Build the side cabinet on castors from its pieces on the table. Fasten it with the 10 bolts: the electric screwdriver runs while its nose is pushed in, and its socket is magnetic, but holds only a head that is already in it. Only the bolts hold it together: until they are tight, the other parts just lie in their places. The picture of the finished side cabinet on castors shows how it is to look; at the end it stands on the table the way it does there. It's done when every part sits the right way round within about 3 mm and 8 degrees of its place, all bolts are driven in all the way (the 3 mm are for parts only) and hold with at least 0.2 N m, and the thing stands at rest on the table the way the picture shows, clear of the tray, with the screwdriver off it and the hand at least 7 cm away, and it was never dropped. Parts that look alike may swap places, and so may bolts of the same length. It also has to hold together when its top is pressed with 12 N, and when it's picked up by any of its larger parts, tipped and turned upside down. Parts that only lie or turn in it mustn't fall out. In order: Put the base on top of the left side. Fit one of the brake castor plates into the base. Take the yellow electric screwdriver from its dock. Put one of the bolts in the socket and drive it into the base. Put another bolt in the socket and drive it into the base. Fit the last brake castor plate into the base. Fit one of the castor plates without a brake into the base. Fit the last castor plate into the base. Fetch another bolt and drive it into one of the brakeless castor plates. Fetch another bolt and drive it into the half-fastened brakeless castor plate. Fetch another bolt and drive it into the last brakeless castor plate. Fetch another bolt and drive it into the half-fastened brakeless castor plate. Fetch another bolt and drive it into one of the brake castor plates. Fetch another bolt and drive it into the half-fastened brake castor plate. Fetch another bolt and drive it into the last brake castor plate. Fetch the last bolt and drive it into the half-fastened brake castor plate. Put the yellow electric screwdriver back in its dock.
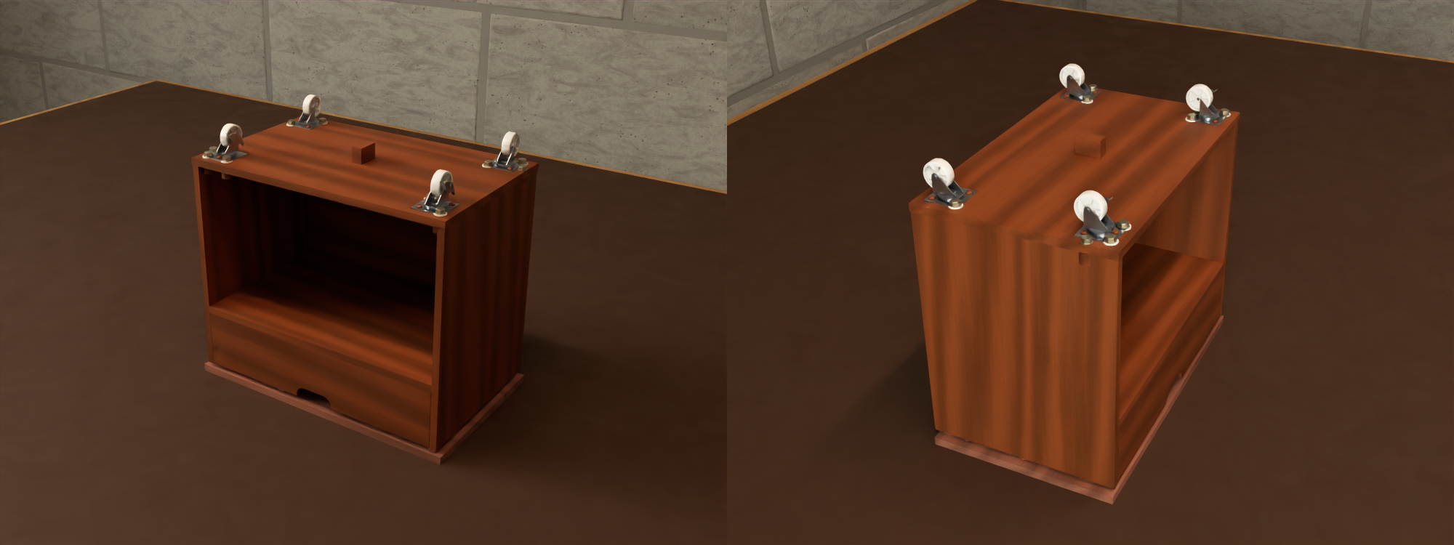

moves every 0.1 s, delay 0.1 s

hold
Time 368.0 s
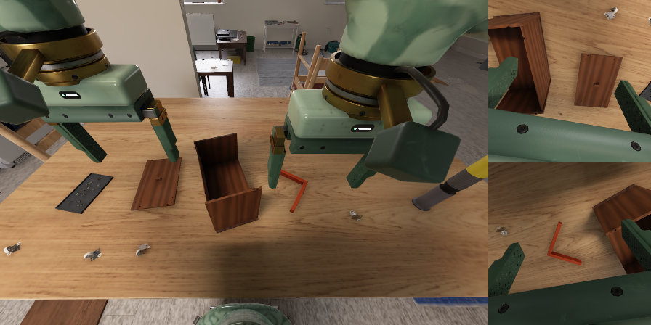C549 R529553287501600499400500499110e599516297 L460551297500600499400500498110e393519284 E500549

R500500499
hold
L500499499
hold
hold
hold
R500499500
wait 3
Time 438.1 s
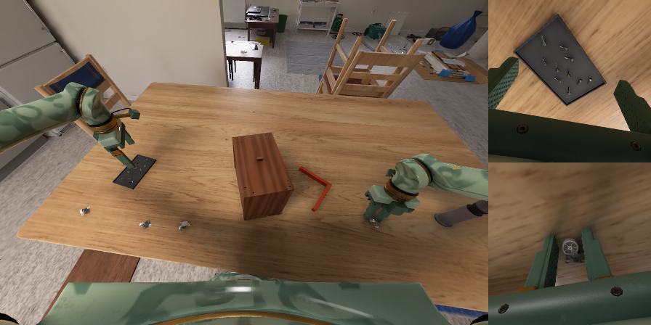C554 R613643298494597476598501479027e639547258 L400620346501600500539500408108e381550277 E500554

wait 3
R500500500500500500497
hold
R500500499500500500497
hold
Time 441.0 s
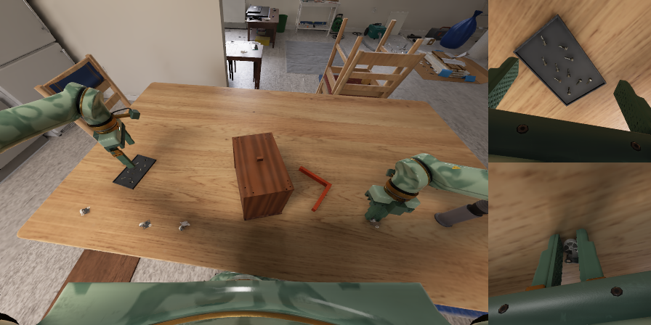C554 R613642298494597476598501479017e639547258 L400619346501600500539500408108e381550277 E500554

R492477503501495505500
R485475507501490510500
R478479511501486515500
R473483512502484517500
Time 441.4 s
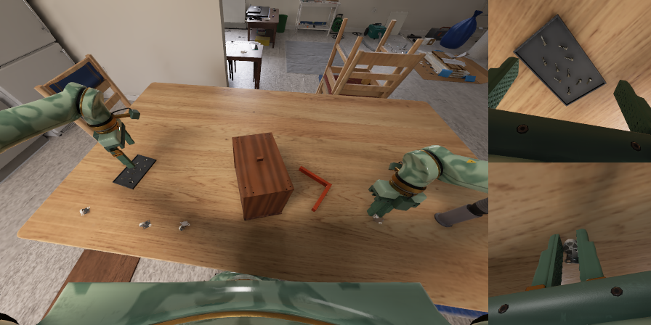C554 R609634299489597476599508487017e640545255 L400619346501600501539500408108e381550277 E500554

R472484512502483518500
R472485511503483518500
R472486512504483519500
R471486512505484519500
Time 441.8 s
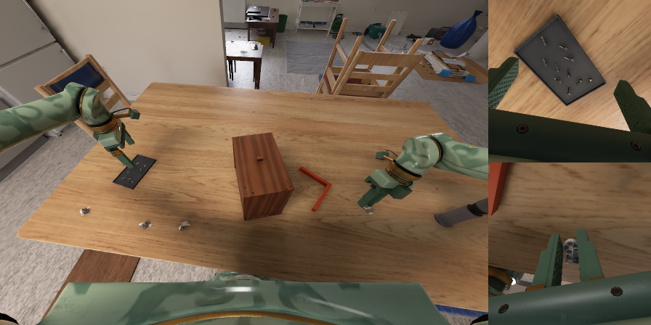C554 R598627304471592474594532511017e639544259 L400619346501600500539500408108e381550277 E500554

R471485512506484519500
R471485512507485518500
R471485512508485518500
R472486512509486519500
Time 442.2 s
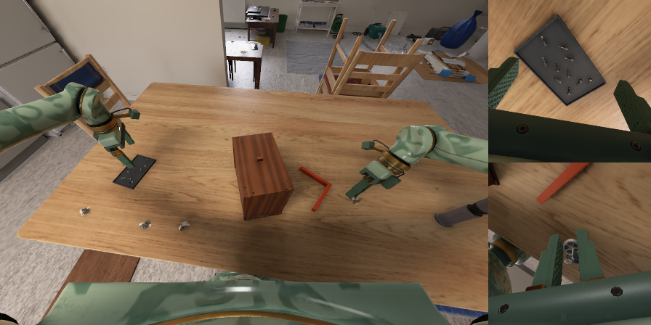C554 R586621310454584473577553535017e637545263 L400619346501600500539500408108e381550277 E500554

R472486512509486519500
R473485513510487519500
R473483513511487519500e494502512
R474482514512488519500
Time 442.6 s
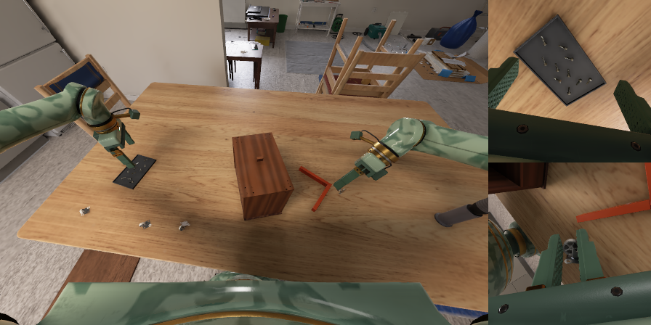C554 R574615315438573472552565556017e634547268 L400619345501600500539500408108e381550277 E500554

R474483514513489518500
R474484514514490518500
R474485513514491519500
R473485513514491519500
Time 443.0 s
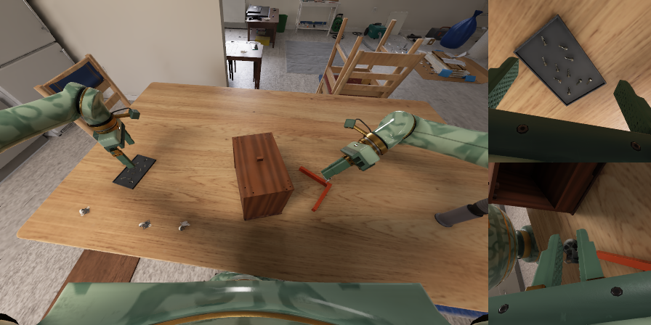C554 R563608320425560473524563574017e632549273 L400619345501600500539500408108e381549277 E500554

R473485512515492518500
R473485512516493518500
R473483512517494518500
R475482512517495518500
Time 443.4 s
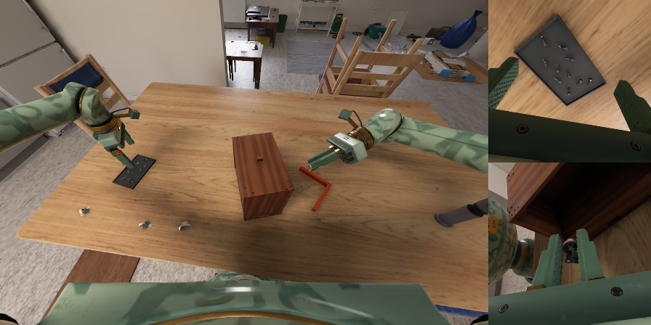C554 R552602326414545474499548588017e628554277 L400619345501600500539500408108e381549277 E500554

R476482512517495518500
R476483513517496518500
R474483513518498517500
R474484513518499517500
